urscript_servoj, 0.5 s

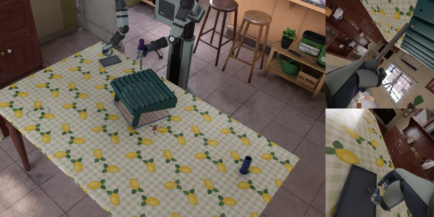R joints 108 5 23 103 52 17 52, 494 -236 40, -1 0 -100, 66 -76 -1, 2, tips 15 29 90, 15 51 91, 5 36 62, -8 34 55. L joints 134 14 -5 113 -48 49 -140, 630 209 317, 94 34 -9, -34 94 7, 0, tips 30 -53 87, 17 -30 59, 4 -29 58, -8 -27 54. Torso joints 741. Base. Camera 1823 1338 1449, -58 -44 -69, -65 75 7
servoj([1.8860, 0.0853, 0.4053, 1.7891, 0.9081, 0.3040, 0.9081]) # right
rq_move(249) # right
set_thumb([0.015, 0.029, 0.090]) # right
set_index([0.015, 0.051, 0.091]) # right
set_middle([0.005, 0.036, 0.062]) # right
set_ring([-0.008, 0.034, 0.055]) # right
servoj([2.3408, 0.2413, -0.0929, 1.9702, -0.8401, 0.8473, -2.4512]) # left
rq_move(255) # left
set_thumb([0.030, -0.053, 0.087]) # left
set_index([0.017, -0.030, 0.059]) # left
set_middle([0.004, -0.029, 0.058]) # left
set_ring([-0.008, -0.027, 0.054]) # left
set_torso([0.741])
set_base([0.000, 0.000, 0.0000])

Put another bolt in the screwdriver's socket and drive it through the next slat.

servoj([1.8374, 0.0720, 0.3981, 1.7495, 0.9098, 0.3081, 0.9262]) # right
rq_move(250) # right
set_index([0.015, 0.050, 0.091]) # right
servoj([2.3448, 0.2414, -0.0927, 1.9721, -0.8346, 0.8438, -2.4443]) # left
set_thumb([0.029, -0.054, 0.086]) # left
set_index([0.018, -0.038, 0.049]) # left
set_middle([0.005, -0.038, 0.051]) # left
set_ring([-0.009, -0.036, 0.044]) # left
set_base([0.000, 0.000, 0.0001])
